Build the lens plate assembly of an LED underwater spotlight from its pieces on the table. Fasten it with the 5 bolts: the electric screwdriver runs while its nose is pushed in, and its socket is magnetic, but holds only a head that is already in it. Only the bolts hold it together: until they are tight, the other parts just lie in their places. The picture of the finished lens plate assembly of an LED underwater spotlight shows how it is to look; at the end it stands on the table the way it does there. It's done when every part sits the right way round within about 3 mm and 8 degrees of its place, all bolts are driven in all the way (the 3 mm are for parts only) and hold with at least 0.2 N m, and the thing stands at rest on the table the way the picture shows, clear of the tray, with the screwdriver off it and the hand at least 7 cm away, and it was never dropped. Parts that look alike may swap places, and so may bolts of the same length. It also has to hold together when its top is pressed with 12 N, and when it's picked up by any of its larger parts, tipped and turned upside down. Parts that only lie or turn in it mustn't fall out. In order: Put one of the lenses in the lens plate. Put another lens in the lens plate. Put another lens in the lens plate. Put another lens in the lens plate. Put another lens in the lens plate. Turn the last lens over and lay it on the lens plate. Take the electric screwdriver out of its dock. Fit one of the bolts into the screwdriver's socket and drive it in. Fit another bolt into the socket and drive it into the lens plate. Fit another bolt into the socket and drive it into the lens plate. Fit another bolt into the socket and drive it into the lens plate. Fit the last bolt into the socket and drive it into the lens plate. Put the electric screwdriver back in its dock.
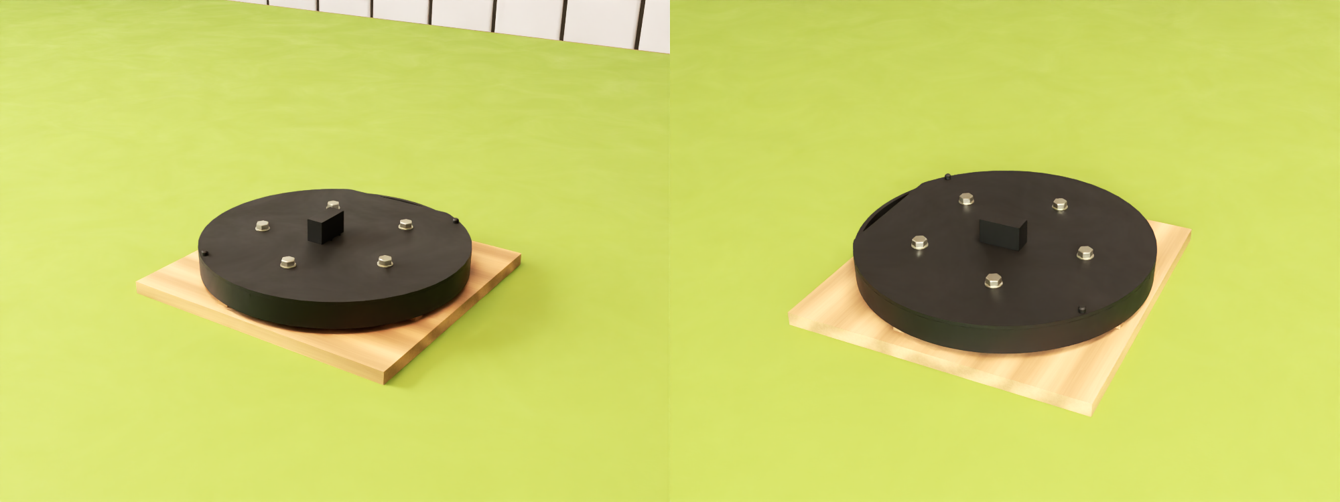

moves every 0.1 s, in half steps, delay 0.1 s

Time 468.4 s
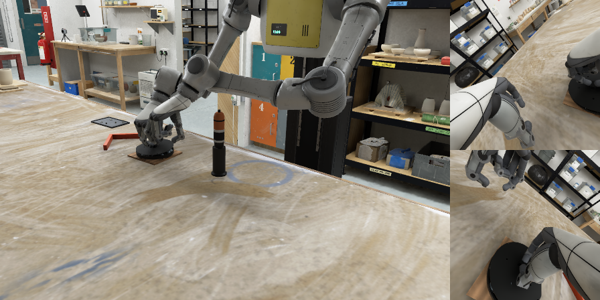C521 R439607538502600506437506422000t518539622i519559624m507549568r489546560e475572639 L456590498500600500592500539018t516474622i517425623m507453580r489457572e564548479

Rt498505498
Rt498505498
Rt498505498
Rt498505499
Rt498505499
Rt498505498
Rt498505498
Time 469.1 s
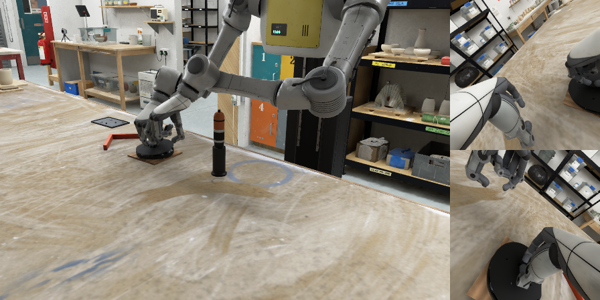C521 R439607538502600506437506422000t518539622i519559624m507549568r489546560e475572639 L456590498500600500592500539018t516474622i517425623m507453580r489457572e564548479

Rt498505498
Rt498505498
Rt498505498
Rt498505498
Rt498505499
Rt498505499
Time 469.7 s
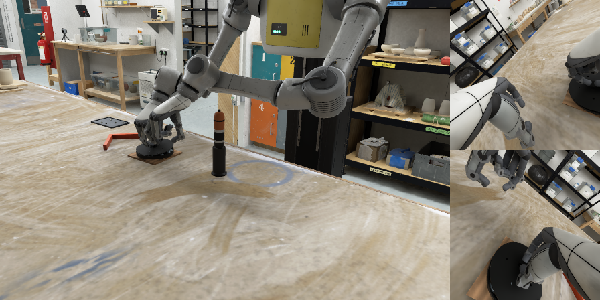C521 R439607538502600506437506422000t518539622i519559624m507549568r489546560e475572639 L456590498500600500592500539018t516474622i517425623m507453580r489457572e564548479

Rt498505498
Rt498505498
Rt498505498
Rt498505498
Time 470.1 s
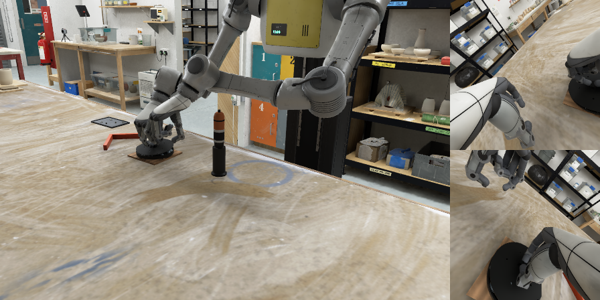C521 R439607538502600506437506422000t518539622i519559624m507549568r489546560e475572639 L456590498500600500592500539018t516474622i517425623m507453580r489457572e564548479

Rt498505498
Rt498505498
Rt498505499
Rt498505499
Rt498505498
Rt498505498
Rt498505498
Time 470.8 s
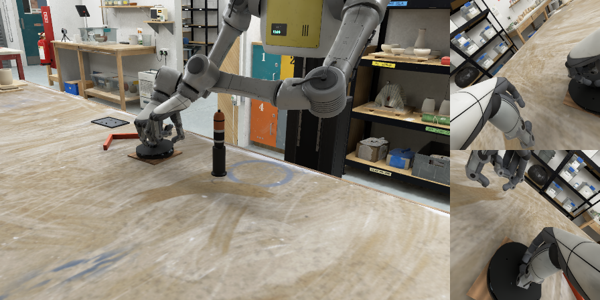C521 R439607538502600506437506422000t518539622i519559624m507549568r489546560e475572639 L456590498500600500592500539018t516474622i517425623m507453580r489457572e564548479

Rt498505498
Rt498505498
Rt498505498
Rt498505499
R502500501499502502500t498505499
R502500501497502503500t498505498
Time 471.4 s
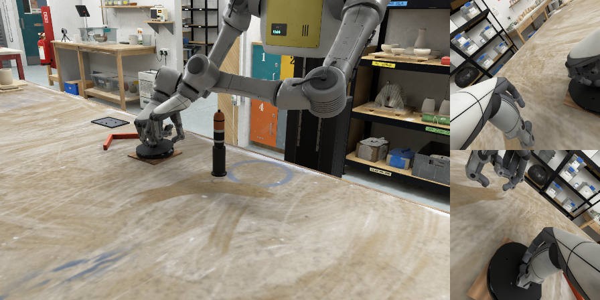C521 R438607538502600506437506423000t518539622i519559624m507549568r489546560e475572639 L456590498500600500592500539018t516474622i517425623m507453580r489457572e564548479

R503502499t498505498
Rt498505498
R503500499t498505498
R502500501t498505498
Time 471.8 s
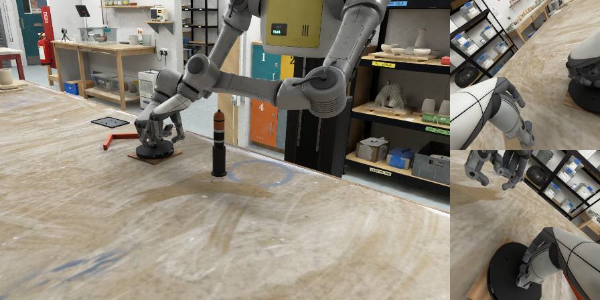C521 R438608537501600504437504423000t518539622i519559624m507549568r489546560e476573639 L456590498500600500592500539018t516474622i517425623m507453580r489457572e564548479

Rt498505499
Rt498505498
Rt498505498
R501498498t498505498
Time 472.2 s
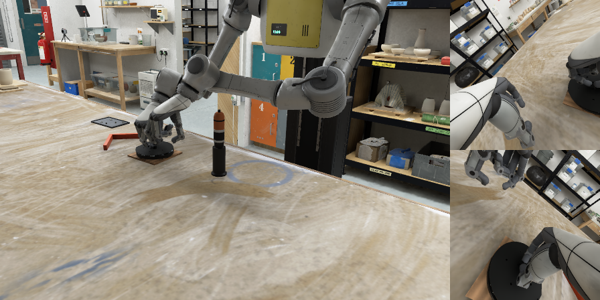C521 R438608538501600504437504423000t518540622i520558623m507549568r489546560e476573639 L456590498500600500592500539018t516474622i517425623m507453580r489457572e564548479

Rt498505498
R503498499499500502500t498505498
R503500499497500503500t498506498
R504502502494500504500t498506498
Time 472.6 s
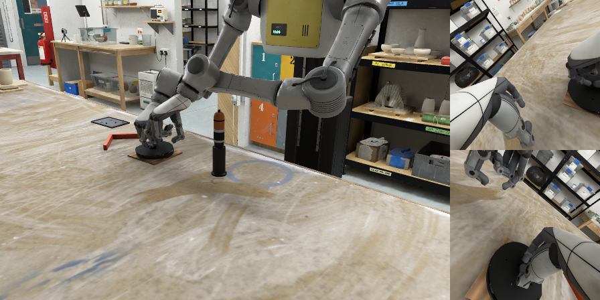C521 R438608537500600504437503423000t518540622i520558623m507549568r489546560e476573639 L456590498500600500592500539018t516474622i517425623m507453580r489457572e564548479

R504502502491500505500t498506498
R506502502493500506500t498505498
R506502502494500504500t498505498
R506502502494500504500t498505498
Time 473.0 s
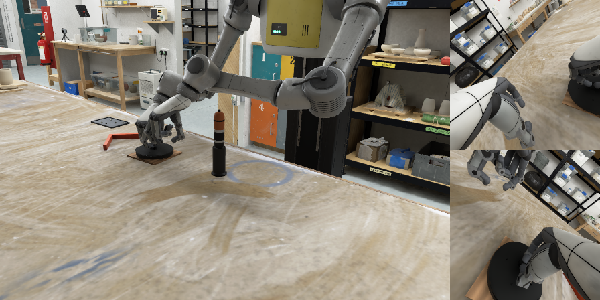C521 R439609538497600499437497423000t518540622i520558623m507549568r489546560e479574642 L456590498500600500592500539018t516474622i517425623m507453580r489457572e564548479

R503500503494500504500t498505498
R503500503t498505498
Rt498505498
Rt498505498
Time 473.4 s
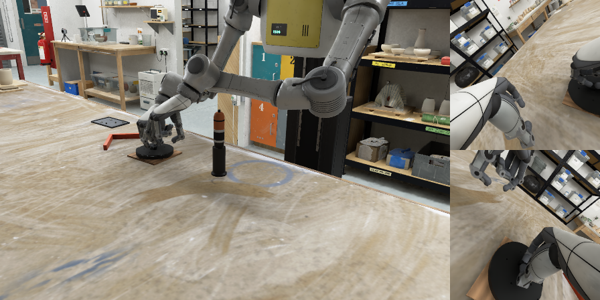C521 R439609538496600496437494423000t518540621i520558623m507549568r489546560e481574644 L456590498500600500592500539018t516474622i517425623m507453580r489457572e564548479

Rt498505499
Rt498505499
Rt498505499
Rt498505498
Rt498505498
Rt498505498
Rt498505498
Rt498505498
Rt498505498
Rt498505498
Rt498505498
Rt498505498
Rt498505498
Rt498505498
Rt498505498
Rt498505498
Rt498505498
Rt498505498
Rt498505498
Rt498505498
Rt498505498
Rt498505498
Rt498505498
Rt498505498
Rt498505498
Rt498505498
Rt498505498
Rt498505498
Rt498505498
Rt498505498
Rt498505498
Rt498505498
Rt498505498
Rt498505498
Rt498505498
Rt498505498
Rt498505498
Rt498505498
Rt498505498
Rt498505498
Rt498505498
Rt498505498
Rt498505498
Rt498505498
Rt498505498
Rt498505498
Rt498505498
Rt498505498
Rt498504498
Rt499502499i500498499
Rt500499500i500501500
hold
Rt500499500i500501500
Rt500498500i500501500
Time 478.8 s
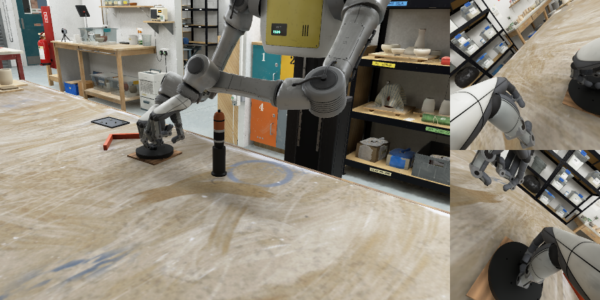C521 R439609538496600496437494423000t518539622i519560624m507549568r489546560e481574644 L456590498500600500592500539018t516474622i517425623m507453580r489457572e564548479

Rt500497500i500503500
Rt499495500i499507500m500499502r500499502
Ri499507500m500499506r500499506
Rm500499506r500497507
Rt500499501m500500507r500498507
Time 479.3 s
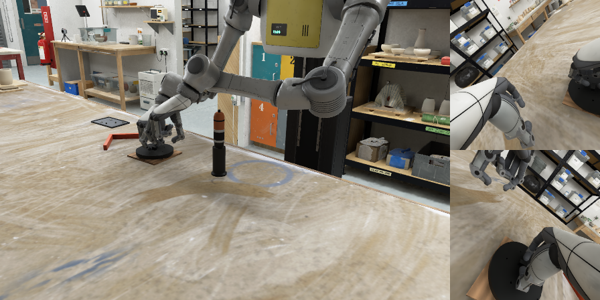C521 R439609538496600496437494423007t517534622i518567624m507547573r489545565e481574644 L456590498500600500592500539018t516474622i517425623m507453580r489457572e564548479

Rm500500506r500499505
Rm499500505r500500504
hold
Rm500500502
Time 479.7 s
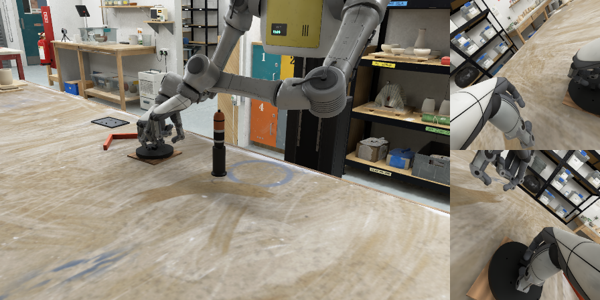C521 R439609538496600496437494423007t517534622i518568624m507547580r489543571e481574644 L456590498500600500592500539018t516474622i517425623m507453580r489457572e564548479

hold
Rm500500501
hold
R503496499
R503490499
R502482501
R502474501
